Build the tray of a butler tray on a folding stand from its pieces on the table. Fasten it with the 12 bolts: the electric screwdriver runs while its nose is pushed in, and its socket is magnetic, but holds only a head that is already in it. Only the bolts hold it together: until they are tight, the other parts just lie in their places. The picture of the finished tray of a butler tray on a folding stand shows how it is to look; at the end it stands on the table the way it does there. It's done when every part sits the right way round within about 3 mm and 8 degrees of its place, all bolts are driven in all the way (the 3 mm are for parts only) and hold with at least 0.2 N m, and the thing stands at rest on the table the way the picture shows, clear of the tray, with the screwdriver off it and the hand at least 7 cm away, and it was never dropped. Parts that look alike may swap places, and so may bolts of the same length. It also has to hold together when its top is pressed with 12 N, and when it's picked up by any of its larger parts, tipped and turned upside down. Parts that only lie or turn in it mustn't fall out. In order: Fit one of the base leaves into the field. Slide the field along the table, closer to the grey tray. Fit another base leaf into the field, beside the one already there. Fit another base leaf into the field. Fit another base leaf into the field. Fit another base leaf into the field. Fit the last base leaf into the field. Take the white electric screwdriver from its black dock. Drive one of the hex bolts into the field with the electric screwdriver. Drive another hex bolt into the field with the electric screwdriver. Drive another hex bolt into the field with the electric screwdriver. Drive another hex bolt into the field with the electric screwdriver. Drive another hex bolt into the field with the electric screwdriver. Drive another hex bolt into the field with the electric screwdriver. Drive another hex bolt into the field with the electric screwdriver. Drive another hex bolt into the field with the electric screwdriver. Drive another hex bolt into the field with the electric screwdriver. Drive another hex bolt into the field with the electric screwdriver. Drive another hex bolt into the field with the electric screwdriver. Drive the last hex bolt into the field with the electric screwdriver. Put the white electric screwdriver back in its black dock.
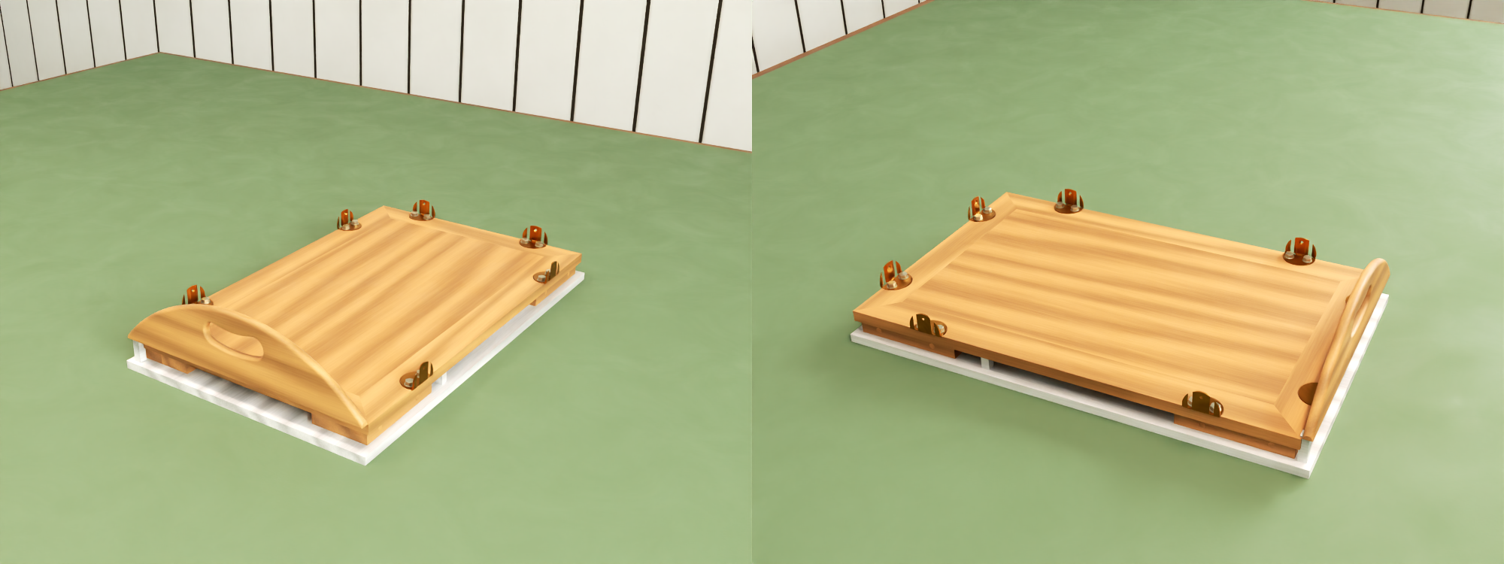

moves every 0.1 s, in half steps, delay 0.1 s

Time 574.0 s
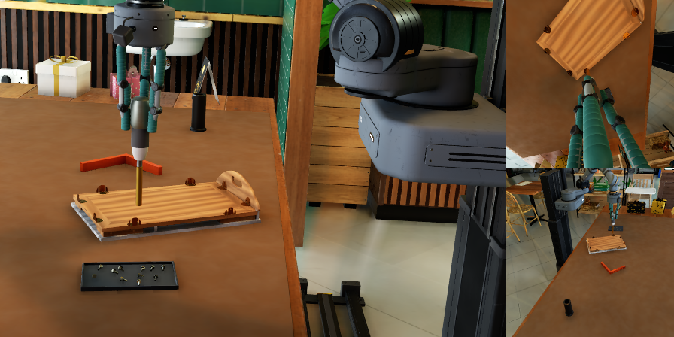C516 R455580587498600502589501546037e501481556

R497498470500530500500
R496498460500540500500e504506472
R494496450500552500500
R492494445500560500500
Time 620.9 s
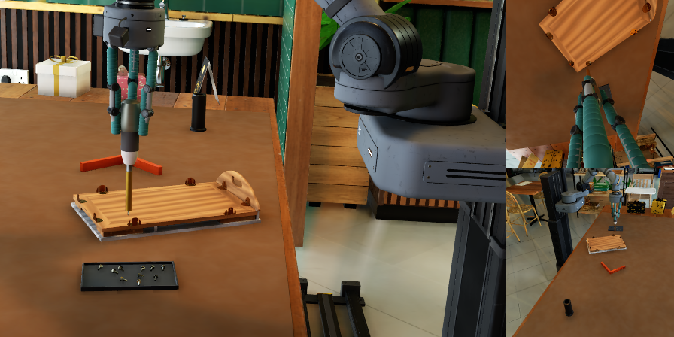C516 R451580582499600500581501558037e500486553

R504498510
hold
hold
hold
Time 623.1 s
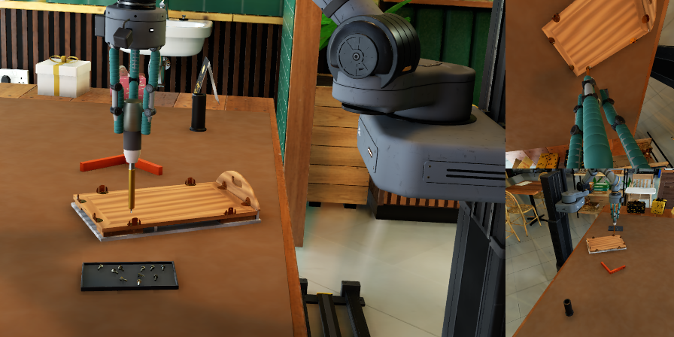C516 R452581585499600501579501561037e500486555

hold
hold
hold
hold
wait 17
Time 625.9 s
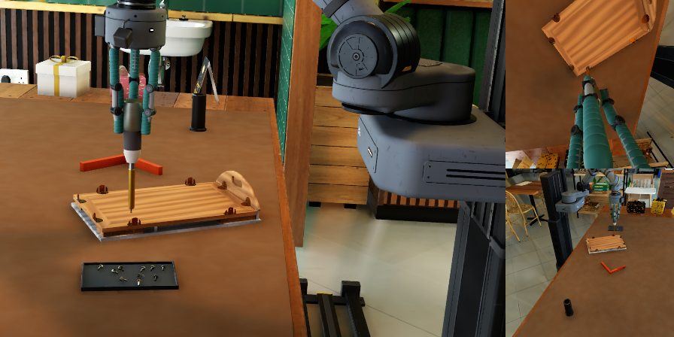C516 R452581585499600501579501561037e500486555

hold
hold
hold
hold
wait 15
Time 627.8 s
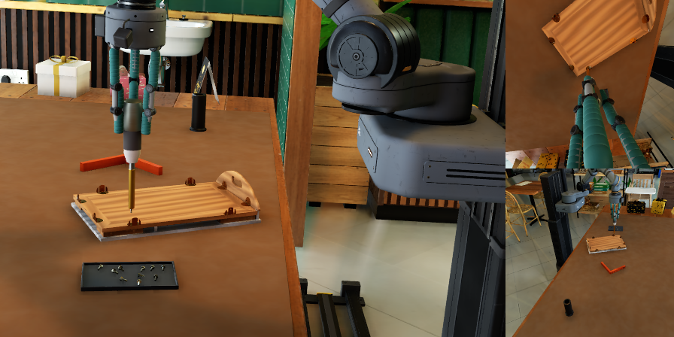C516 R452581585499600501579501561037e500486555

hold
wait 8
R500500500
R499504499
R499508499
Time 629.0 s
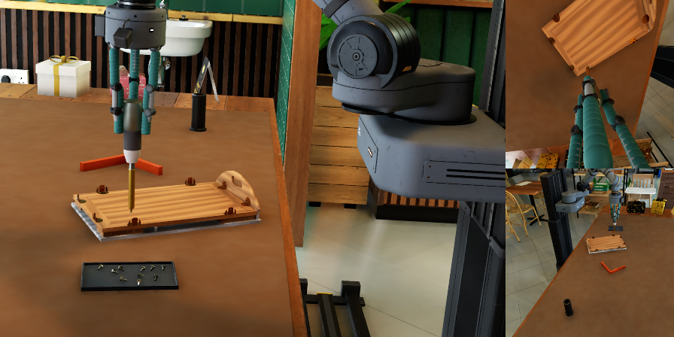C516 R452581585499600501579501561037e500486555

R499510499
R499508499
R501506499
R501506499
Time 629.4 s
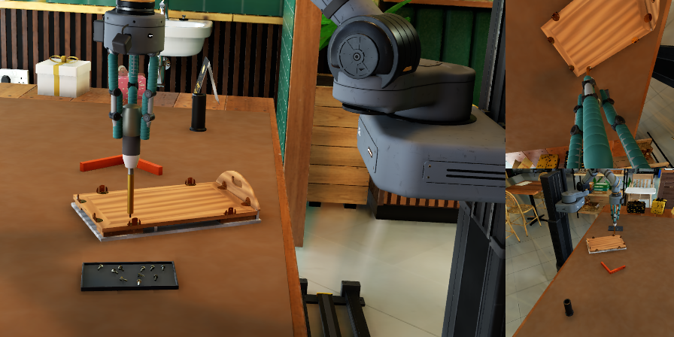C516 R451583584499600501579501561037e499487555

R501506499
R501506499
R501504499
R501504499
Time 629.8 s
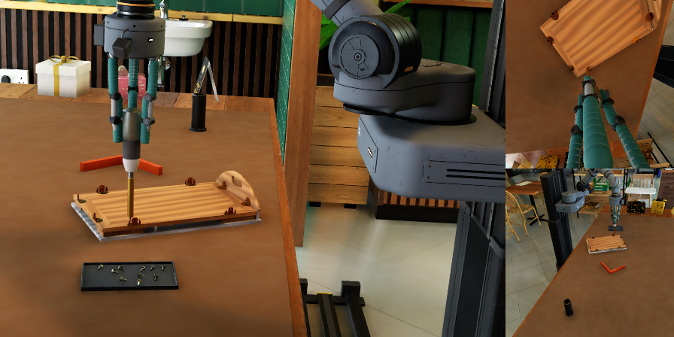C516 R452585584499600501579501561037e499488555

R500504497
R499504499
R500504500
R500504500
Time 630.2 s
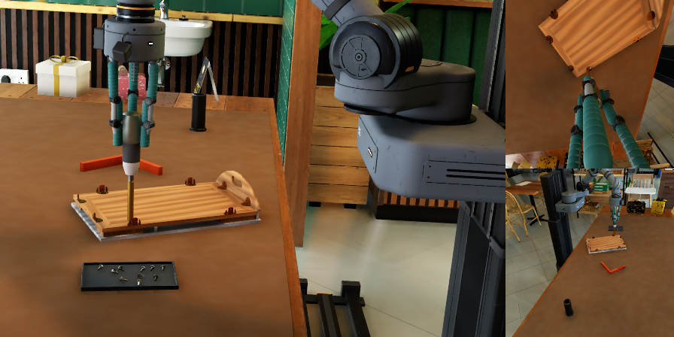C516 R452586584499600501579501561037e499488555

R500504500
R500502500
R500502500
hold
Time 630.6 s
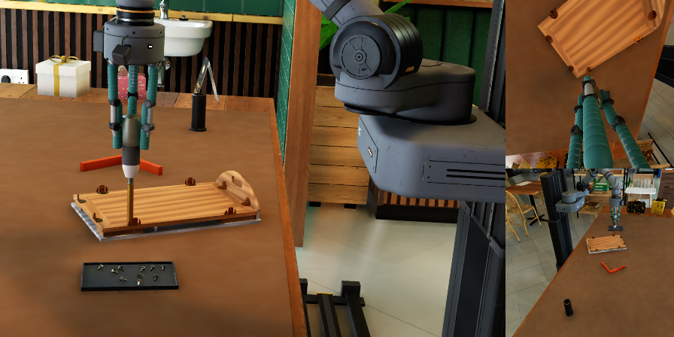C516 R451587584499600501579501561037e498489555

R501504501
R500506500
R500508500
R499508499
R499508499
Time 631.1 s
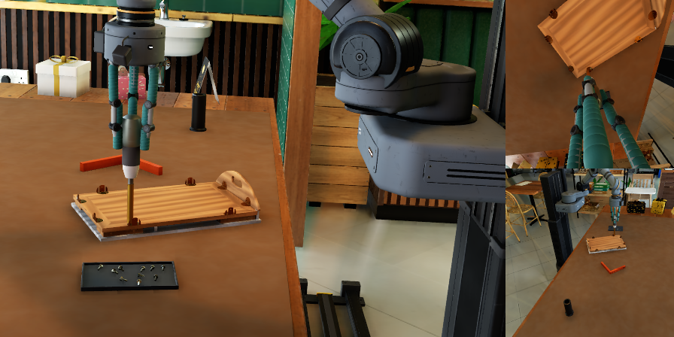C516 R452587584498600501579501561037e498489555

R499508499
hold
hold
R500508500500500500500
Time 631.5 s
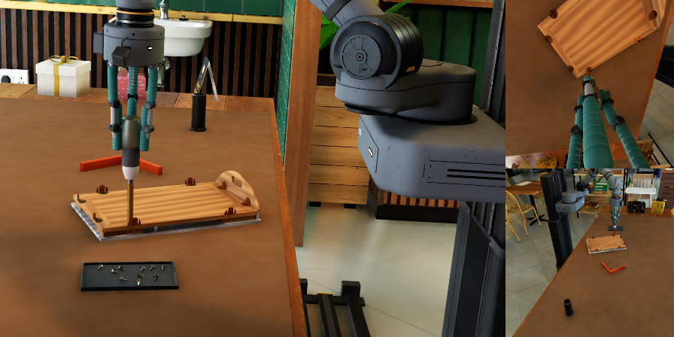C516 R451588584499600501579500561037e498489555

hold
R500508500
R500508500
hold
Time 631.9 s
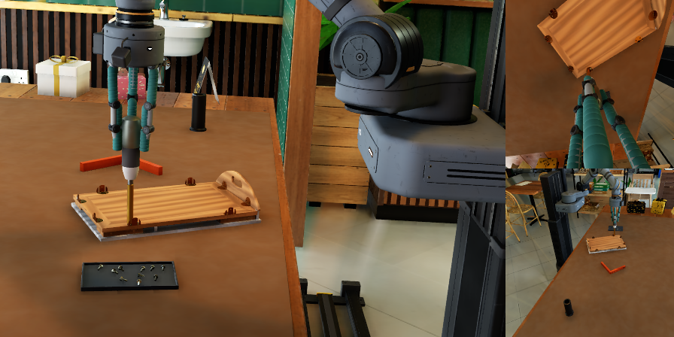C516 R451588584499600501579500561037e498489555

R500508500
R500510500
hold
hold
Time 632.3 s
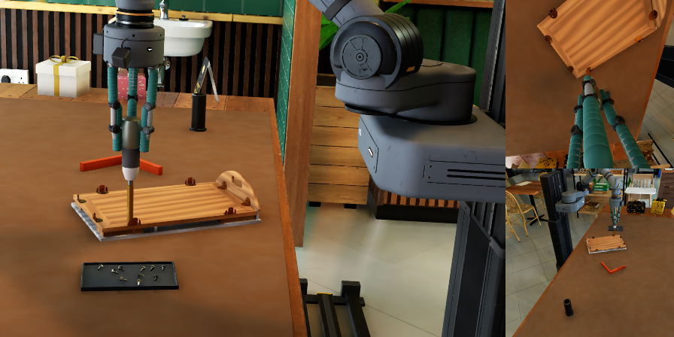C516 R451588584499600501579500561037e498489555

hold
hold
hold
hold
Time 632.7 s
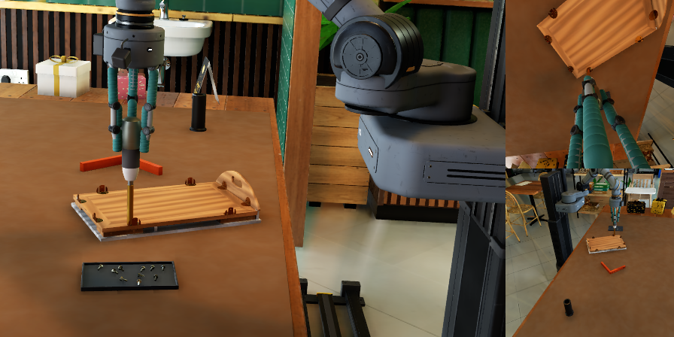C516 R451588584499600501579500561037e498489555

hold
hold
hold
hold
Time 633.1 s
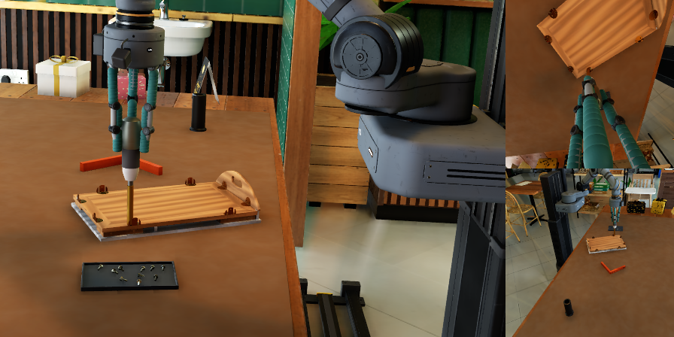C516 R451588584499600501579500561037e498489555

hold
hold
hold
hold
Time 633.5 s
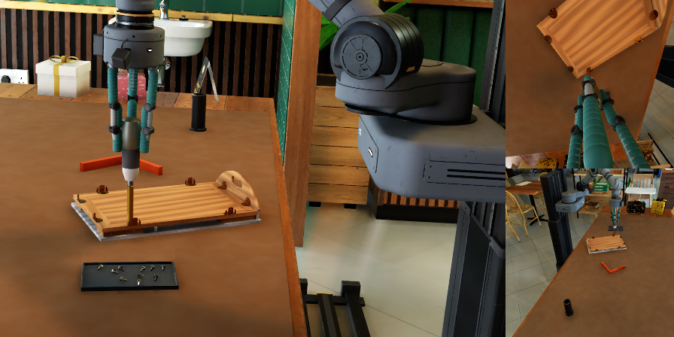C516 R451588584499600501579500561037e498489555

hold
hold
hold
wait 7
R500500500
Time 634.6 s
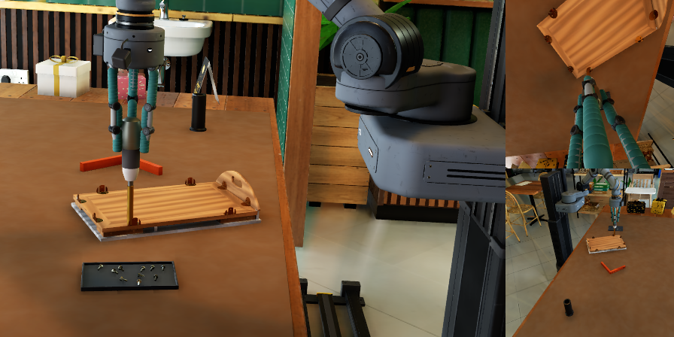C516 R451588584499600501579500561037e498489555

R501492499
R501492499500498500500
R500492500500494500500
R500490500500492500500
